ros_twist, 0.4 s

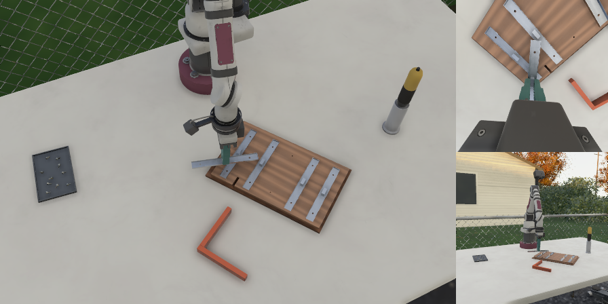R 340 -97 71, -1 -1 -100, 97 -26 -1, 7. Camera 942 -367 1071, -51 23 -83, 42 91 0

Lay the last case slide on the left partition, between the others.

twist: {linear: {x: 0.112, y: 0.185, z: -0.015}, angular: {x: -0.01, y: 0.00, z: 1.24}}
gripper: {position: 0.000}
